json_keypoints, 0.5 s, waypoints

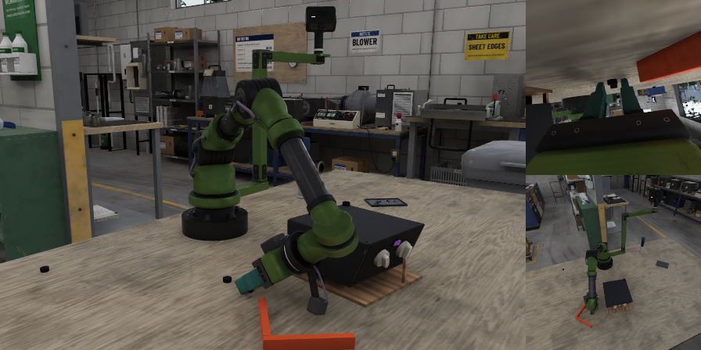R 303 -211 19, -80 1 -60, 0 -100 0, 28. Camera 821 -805 378, -62 76 -20, 77 64 0
{"arm": {"points": [399.3, -211.3, 90.8, 303.2, -186.5, 19.1, 302.9, -234.8, 19.0]}}

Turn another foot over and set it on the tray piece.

{"arm": {"points": [399.0, -210.9, 91.0, 303.0, -187.6, 19.1, 302.8, -232.9, 19.0]}}
